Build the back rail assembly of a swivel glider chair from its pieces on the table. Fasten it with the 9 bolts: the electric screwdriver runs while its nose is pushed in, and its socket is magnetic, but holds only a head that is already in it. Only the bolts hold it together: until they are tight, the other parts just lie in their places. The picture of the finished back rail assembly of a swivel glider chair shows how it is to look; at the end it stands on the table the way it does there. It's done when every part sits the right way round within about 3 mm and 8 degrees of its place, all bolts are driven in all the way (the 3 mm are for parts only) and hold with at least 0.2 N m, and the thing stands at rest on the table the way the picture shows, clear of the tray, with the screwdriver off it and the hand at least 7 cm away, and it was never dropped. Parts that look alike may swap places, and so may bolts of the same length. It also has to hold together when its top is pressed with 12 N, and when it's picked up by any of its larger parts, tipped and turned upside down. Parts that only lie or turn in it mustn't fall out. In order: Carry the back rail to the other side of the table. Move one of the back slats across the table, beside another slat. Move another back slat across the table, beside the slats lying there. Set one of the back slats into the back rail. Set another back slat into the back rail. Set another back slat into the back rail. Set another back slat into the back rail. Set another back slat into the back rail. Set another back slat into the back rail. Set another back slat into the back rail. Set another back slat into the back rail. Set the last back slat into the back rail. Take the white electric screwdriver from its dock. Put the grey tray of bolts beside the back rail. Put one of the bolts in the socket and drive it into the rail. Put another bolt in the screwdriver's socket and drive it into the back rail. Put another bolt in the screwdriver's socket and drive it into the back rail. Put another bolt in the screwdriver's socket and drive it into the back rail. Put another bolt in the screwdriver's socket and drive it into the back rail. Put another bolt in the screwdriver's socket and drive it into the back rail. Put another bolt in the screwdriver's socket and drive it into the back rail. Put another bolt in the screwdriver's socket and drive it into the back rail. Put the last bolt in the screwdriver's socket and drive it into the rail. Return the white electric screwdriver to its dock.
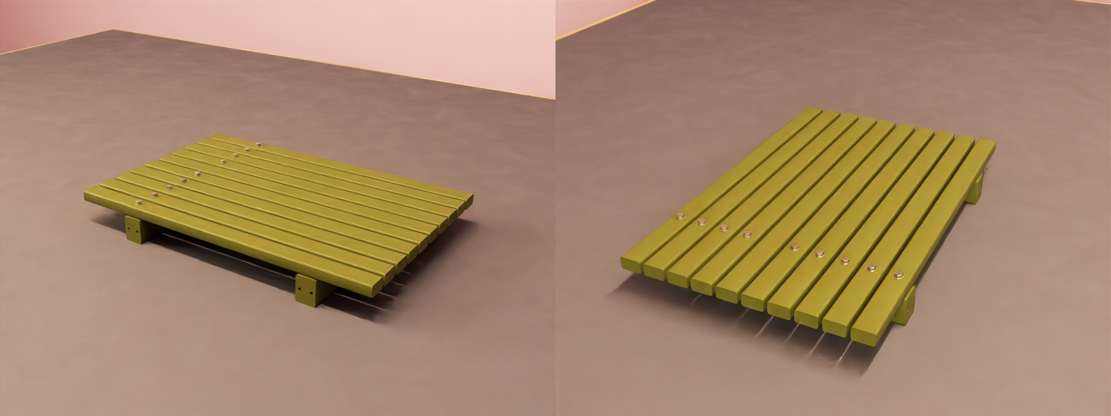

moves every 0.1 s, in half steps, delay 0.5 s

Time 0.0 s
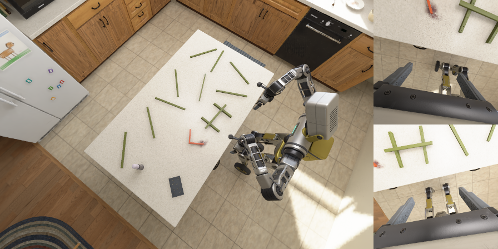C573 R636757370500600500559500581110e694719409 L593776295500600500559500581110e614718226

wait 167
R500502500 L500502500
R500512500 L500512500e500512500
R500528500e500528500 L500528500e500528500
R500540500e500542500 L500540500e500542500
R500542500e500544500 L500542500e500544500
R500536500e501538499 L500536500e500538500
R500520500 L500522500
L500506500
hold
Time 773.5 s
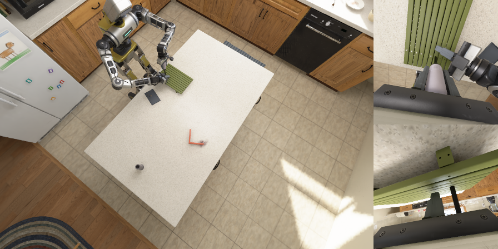C573 R466833474559558557431500572000e370777417 L457804479500600500442500419034e471765548

Le497518500
hold
hold
hold
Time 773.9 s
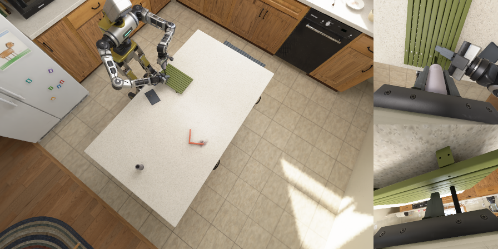C573 R466833474559558557431500572000e370777417 L457804479500600500441500419034e471765548

hold
hold
hold
hold
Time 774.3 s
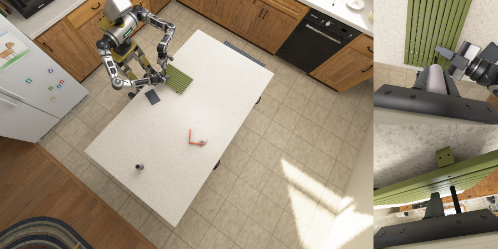C573 R466833474559558557431500572000e370777417 L457804479500600500441500419034e470767548

hold
hold
hold
hold
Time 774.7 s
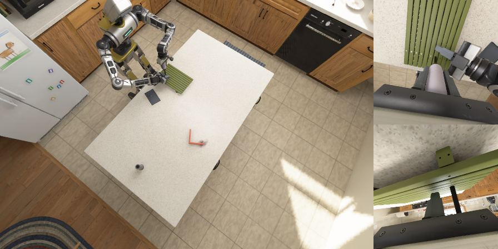C573 R466833474559558557431500572000e370777417 L457804479500600500441500419034e470767548

hold
hold
hold
hold
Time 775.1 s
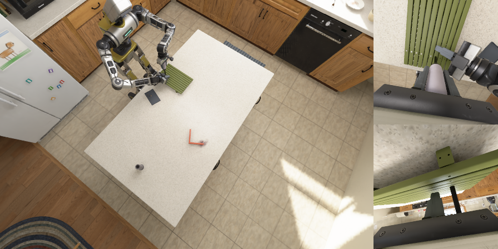C573 R466833474559558557431500572000e370777417 L457804479500600500441500419034e470767548

hold
hold
hold
hold
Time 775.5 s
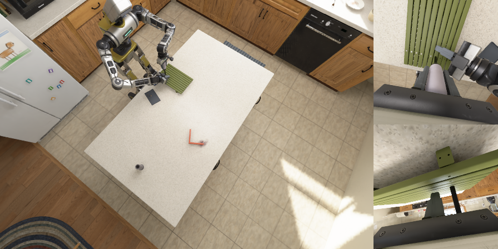C573 R466833474559558557431500572000e370777417 L457804479500600500441500419034e470767548

hold
hold
hold
hold
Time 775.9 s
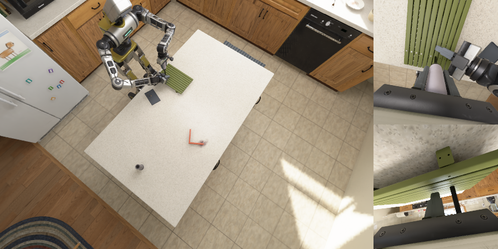C573 R466833474559558557431500572000e370777417 L457804479500600500441500419034e470767548

hold
hold
hold
hold
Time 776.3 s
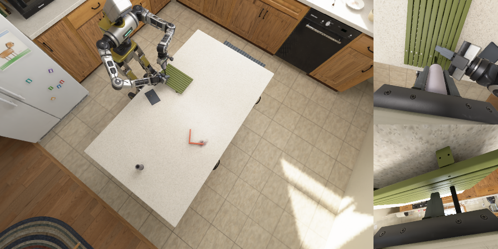C573 R466833474559558557431500572000e370777417 L457804479500600500441500419034e470767548

hold
hold
R501506501
R501510501
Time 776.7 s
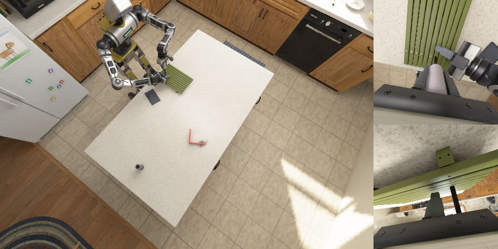C573 R466833474559558557431500572000e370777417 L457804479500600500441500419034e470767548

R501510501 L501504499
R501506499 L501498499e503488503
L500494497
L500492497e504480501
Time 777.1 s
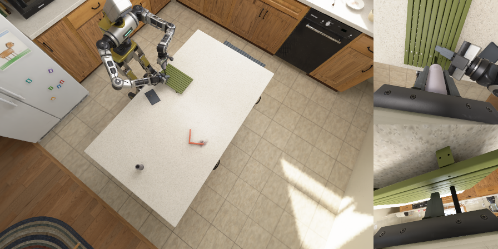C573 R466833474559558557431500572000e370777417 L457804479500600500441500419034e470767548

L500486497
L499480499e503476503
L499482499
hold
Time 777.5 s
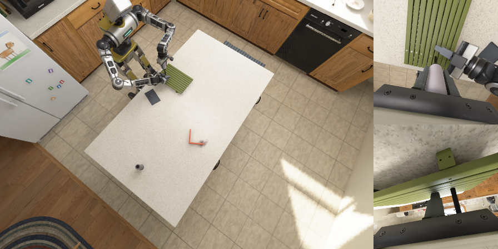C573 R466834474559557557430500572000e371778418 L457803479500600500441500419034e471765548

hold
hold
hold
hold
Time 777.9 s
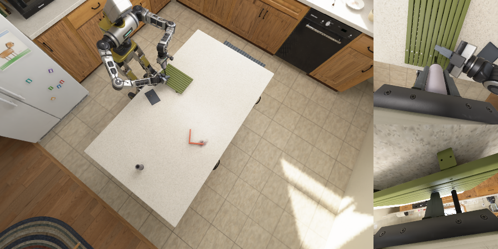C573 R466834474559557557431500572000e371778418 L457801479500600500441500419034e471762548

L500498500
R499502499 L500492500e501490501
R497494497499500501514 L500484500e503478503
R486474488499500501510 L500468500e503464503
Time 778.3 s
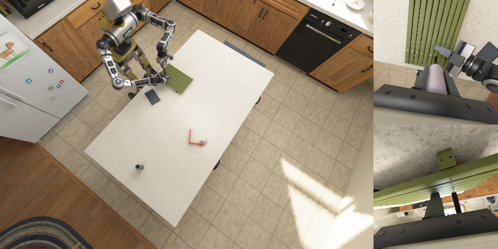C573 R466834474559557557430500572000e371778418 L457801479500600500441500419034e471761548

R473454478 L500454500e501454501
R458452465494498503500e457460472 L501446496
R445460455486494508500 L504446490e493452490
R432476444471490517500 L506444486e492440491
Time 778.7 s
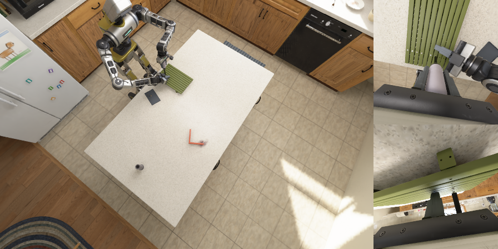C573 R466834474559557557430500572000e371778418 L456800479500600500441500419034e471760548

R425484437460486522500 L507438487499500501500
R419502434456484526500 L506448489e487458490
R418514432456482529500 L507458485e483456488
R416516431459480529500e477462497 L506466486
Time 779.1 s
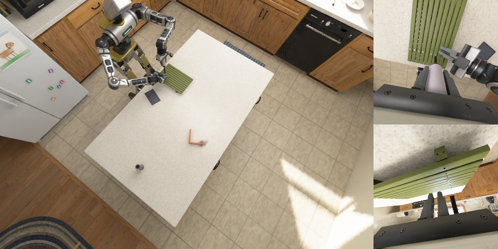C573 R459826468557561555430501571010e362769413 L457791478500600500441500419034e471750547

R418518432460480531500 L503474492
R419524437461480532500 L501488496
R422530437463480531500
R434530444467480529500
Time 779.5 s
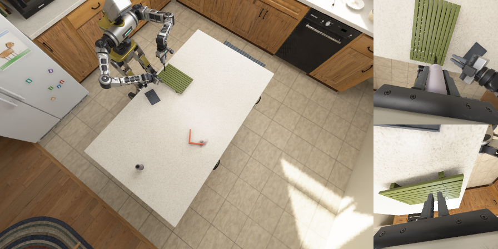C573 R442824455540583539422508562010e354757410 L458779475499600500441499419034e468739545

R447532454473484526500
R465534470481490518500
R482536487e510504502
R493532496497498503500 Le496506499
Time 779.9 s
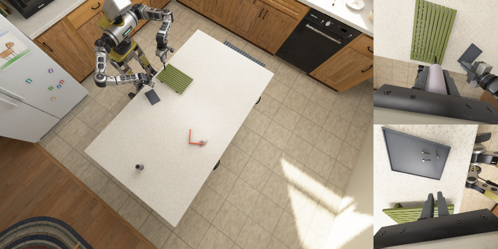C573 R427827442519596520413507549010e351752409 L459775474499600499441499419034e467736544

R499526499e510508502
R500514500 Le496504499
Re503494500
hold
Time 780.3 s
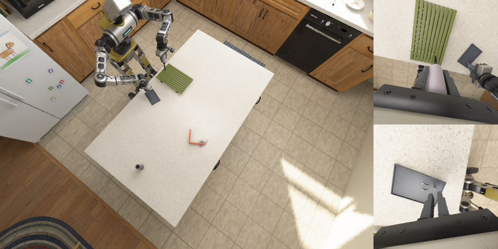C573 R415835432500600501407499538010e352752409 L459775473499600499441499419034e467735544

hold
hold
hold
hold
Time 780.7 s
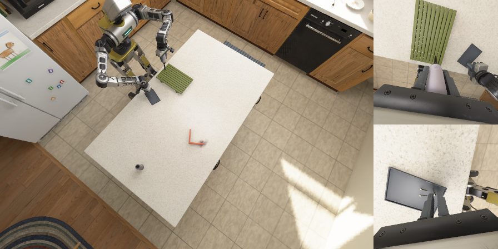C573 R414840431499600500407499537010e353754409 L459775474499600499441499419034e467736543

hold
hold
hold
hold
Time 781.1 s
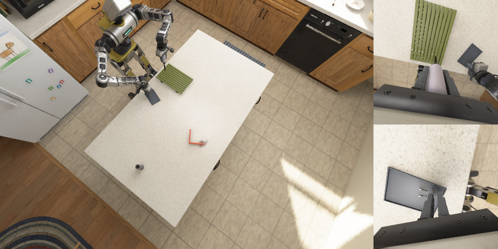C573 R414840431499600500407499537010e353753409 L459775473499600499441499419034e467736544

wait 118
R503502500
R504508501
R506514503
R506516503
R504514501
R501512501
R501508501
hold
R500500500
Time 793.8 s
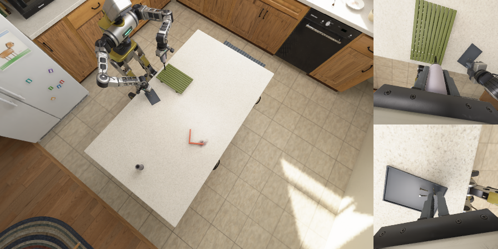C573 R415841432499600500407499537010e355754410 L459775473499600499441499419034e467736544

R500500500501502499490
hold
R500500500500500500500
hold
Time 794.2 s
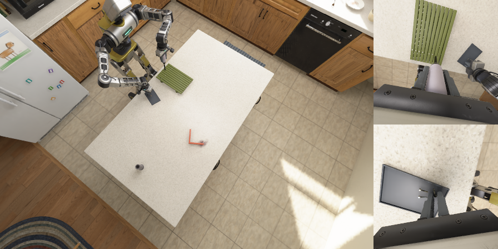C573 R416844432499600500407499537010e356755410 L459775473499600499441499419034e467736544

hold
hold
hold
hold
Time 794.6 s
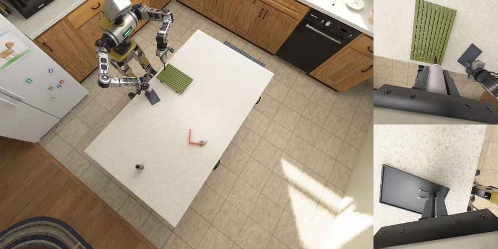C573 R416844432499600501407499538006e356756410 L459775473499600499441499419034e467736544

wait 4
R504492501
R510482507499500499500
R521484513
R529496519
R529504519
R525504517
R517508512
R507512504500500500515
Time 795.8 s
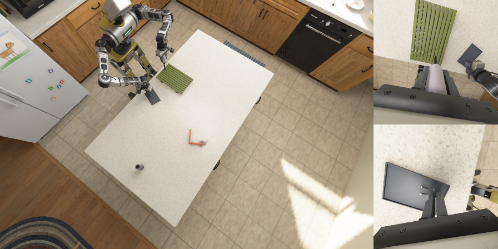C573 R417842433500600500407500538006e356755410 L459775473499600499441499419034e467736544

R501510501500500500505
hold
hold
hold
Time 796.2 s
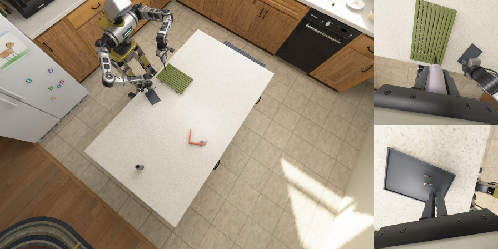C573 R423842437500600500407500538006e363756411 L459775473499600499441499419034e467736544

hold
hold
R497490494500500500503
R495480489
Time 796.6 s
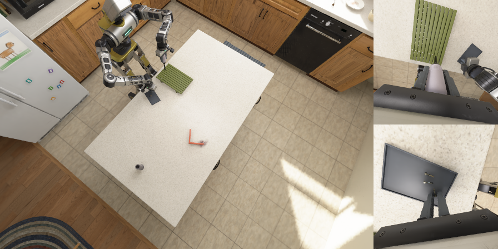C573 R424844437500600500407500538011e364757412 L459775473499600499441499419034e467736544

R493480484500500500495
R495488483e489486497
R496494487
hold
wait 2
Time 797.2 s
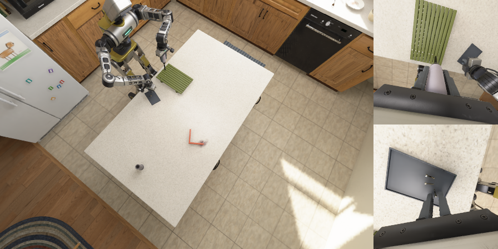C573 R423841435500600500407500538008e362755411 L459775473499600499441499419034e467736544

hold
hold
hold
hold
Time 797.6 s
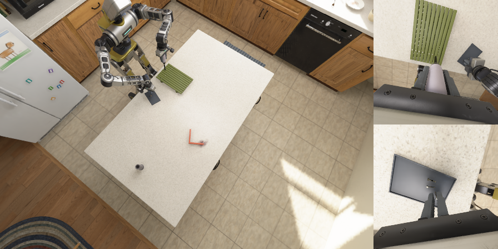C573 R422840433500600500407500538008e361754411 L459775473499600499441499419034e468735544

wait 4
R500504500500504500500
R500512500500514500500
R500518503500516500500
R500520503500510500500
R500514500
R500506500
hold
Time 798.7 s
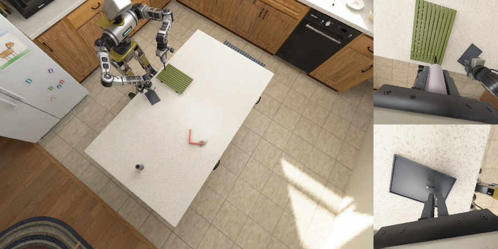C573 R422841433500600500408500540008e362755411 L459775473499600499441499419034e467735544

hold
R500502500500500500492
hold
hold
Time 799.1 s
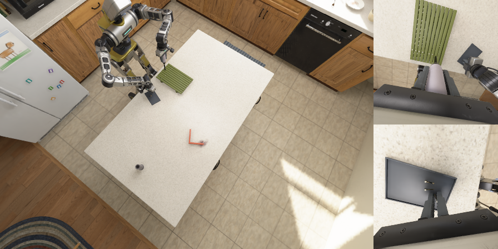C573 R422844434500600500411500546008e362756411 L459775473499600499441499419034e467735544

hold
hold
hold
hold
hold
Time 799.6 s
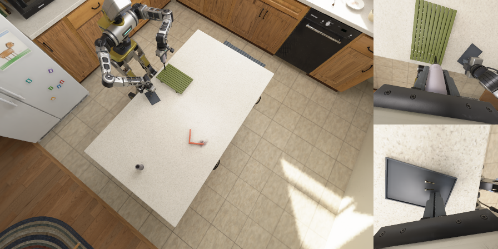C573 R422844434500600500411500546002e362756411 L459775474499600499441499419034e467735544

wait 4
R501486501
R504460504
R517442520511504489500
R535438542534510467500
R549444559552514453500e434506489
R556450569560516447500
R560456573566516444500
R558464572567514446500
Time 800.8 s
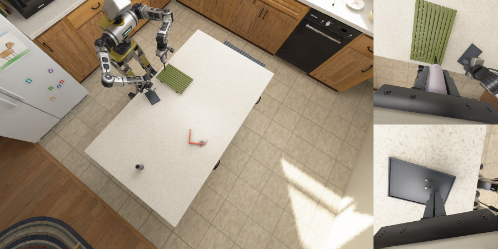C573 R423840434500600500411500546002e362755411 L459775473499600499441499419034e467735544

R556472563564514451500
R547480554559510457500
R540486550553508460500 L500500500
R540490550551508461500e497610542 L497508500
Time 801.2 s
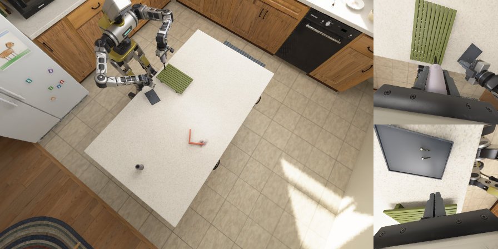C573 R432828446531590531418509556002e350756409 L459775473499600499441499419034e467735544

R542492552551506464500 L494518503501502499500
R539500546537504475500e513600560 L496522501
R533508537 L497520500
R528508529e521530524 L499512501
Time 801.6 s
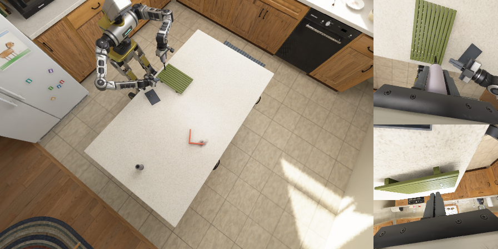C573 R444821460561550561426507567002e344771411 L459775473499600499441499419034e467735544

R521504522
R511504511
R503502503
hold
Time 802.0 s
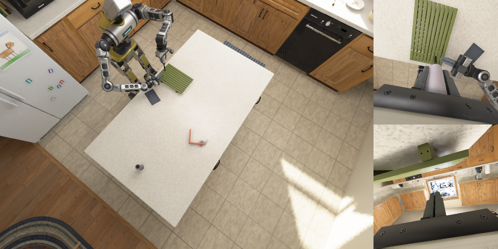C573 R453820471571511569430500572002e345794422 L458778474500600500441500420034e468737544

hold
hold
hold
hold
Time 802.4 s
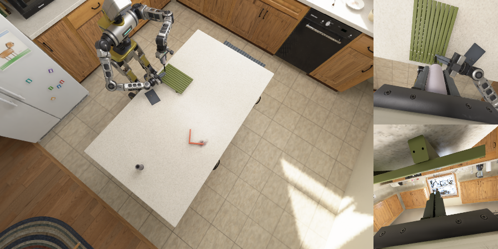C573 R457821476571510569430500572002e349798426 L458780474500600500441500420034e468738544

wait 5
L497506503
L494516506
L497520506
L499516504
L500510503
R500498500 L500506503
L500504500
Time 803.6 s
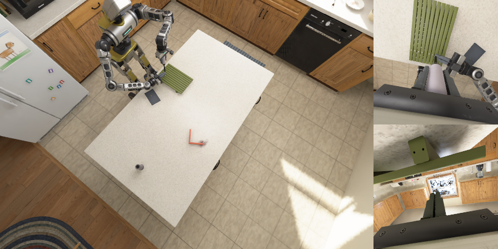C573 R457821476571510569430500572002e349798426 L458781474500600500440500420034e469739545

L500506500
hold
hold
hold
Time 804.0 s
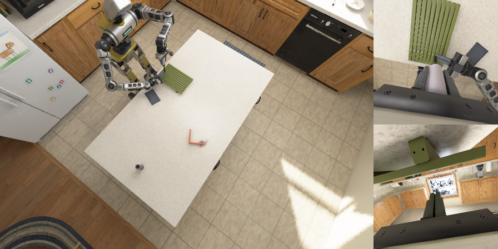C573 R457821476571510569430500572002e349798426 L457784475500600500441500420034e469740545

hold
hold
hold
hold
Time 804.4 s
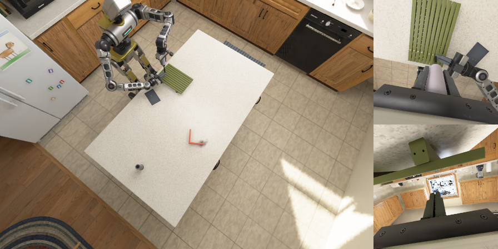C573 R457821476571511569430500572002e349798426 L457785475500600500441500420034e469741545

L500504500
L500506500
L500508500
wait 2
L500506500
L500508500
hold
L500508500
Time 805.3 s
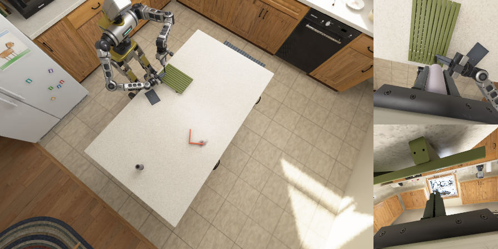C573 R457821476571511569430500572002e349798425 L457785475500600500441500420034e469741545

hold
hold
L500508500
hold
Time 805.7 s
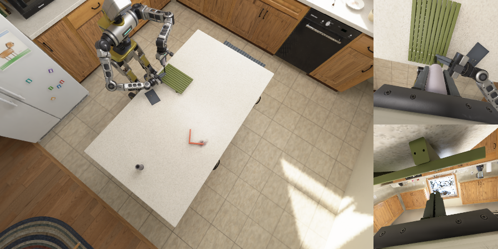C573 R457821476571511569430500572001e349798425 L457786475500600500441500420034e469741545

hold
hold
hold
hold
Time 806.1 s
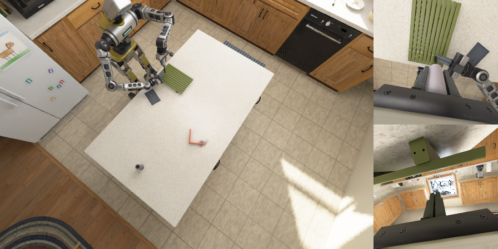C573 R457821476571511569430500572001e349798425 L457786475500600500441500420034e469741545

hold
hold
L500502500
L500500500
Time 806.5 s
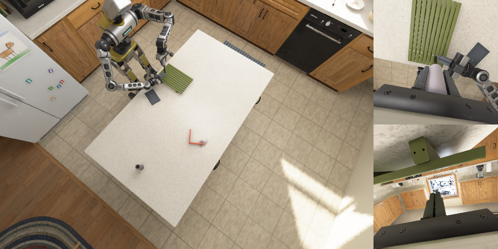C573 R457821476571511569430500572001e349798425 L457786475500600500441500420034e469741545

R500498500501500499514 L499498499
R500498500501500499511
hold
hold
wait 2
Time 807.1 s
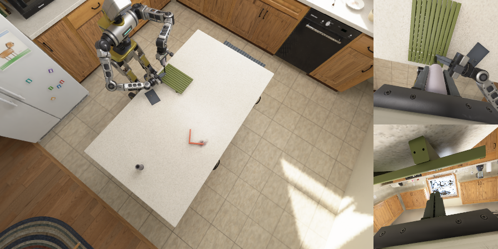C573 R457821476571510569430500572001e349798425 L457786475500600500441500420034e469741545

R493504493499500501500
R481504474496500504500e479494493
R484510463487500513500
R506522463474500528500
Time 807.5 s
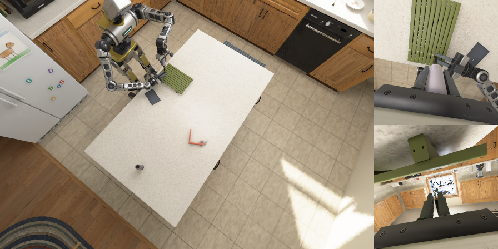C573 R457821476571510569430500572012e349798426 L457786475500600500441500420034e469741545

R526528475467500535500 L497506500
R530528493467500535500 L490522496
R527526507471502531488 L485534493500498500500
R523522509477502525500 L489538494
